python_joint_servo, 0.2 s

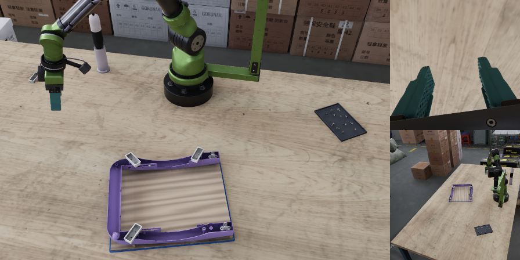R joints 36 23 -25 109 -1 47 -11, 230 -363 101, 7 -16 -98, 93 37 0, 58. Camera 1114 230 961, -69 -13 -71, -18 98 0
arm.servo_j([0.621, 0.399, -0.438, 1.906, -0.009, 0.820, -0.190])
arm.gripper.move(0.058)

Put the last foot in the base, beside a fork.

arm.servo_j([0.723, 0.437, -0.459, 1.853, 0.020, 0.848, -0.247])
